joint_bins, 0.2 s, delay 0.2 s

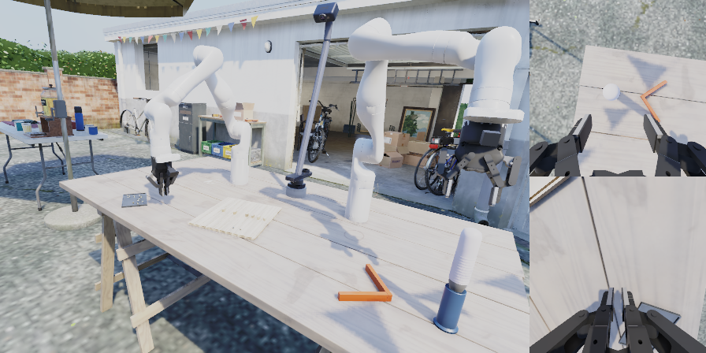R joints 12 42 12 92 -7 52 82, 544 -301 79, -7 -4 -100, 98 -17 -6, 10. L joints -4 32 72 89 -50 75 -106, 460 672 297, 34 5 -94, 14 -99 0, 71. Camera 1170 656 466, -78 -57 -27, -60 80 6

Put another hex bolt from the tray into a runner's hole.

112 127 117 129 138 125 166 31 128 128 128 128 128 128 128 211
